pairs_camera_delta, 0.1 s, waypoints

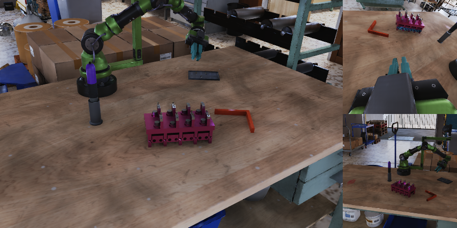R 108 -251 1445, -7 85 -53, -91 -27 -31, 12. Camera 631, 2 -87 -49

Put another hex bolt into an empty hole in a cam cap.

position x=+28 y=+13 z=+90 rotation rx=+15.6 ry=+15.6 rz=-10.3
